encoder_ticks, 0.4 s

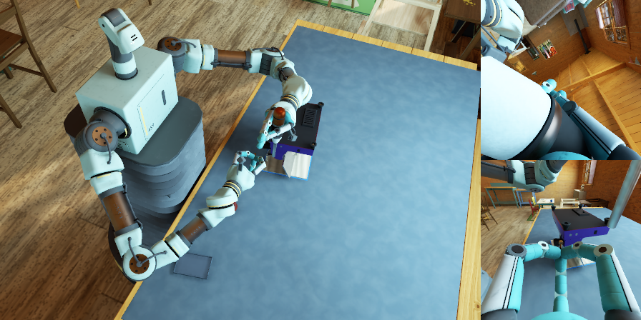R joints 49 39 -64 115 -77 30 -117, 438 50 967, 8 99 -11, 86 -12 -50, 0, tips 0 -9 131, 7 4 131, -7 4 130. L joints 74 36 -61 100 -48 46 21, 495 -32 1164, -6 -100 1, 100 -6 -1, 19, tips 0 -18 141, 12 -12 155, -15 -8 156. Torso joints 320. Base. Camera 720 -747 2034, -24 57 -79, 92 40 1
2611,2490,1324,3352,1177,2394,716,0,0,-9,131,7,4,131,-7,4,130,2888,2463,1349,3187,1500,2569,2283,19,0,-18,141,12,-12,155,-15,-8,156,320,0,0,2048

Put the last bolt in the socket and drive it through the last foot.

2623,2455,1364,3255,1230,2474,620,0,0,-7,130,4,3,129,-5,3,129,2894,2464,1345,3187,1498,2571,2287,33,1,-47,114,11,2,153,-14,8,152,320,0,0,2048
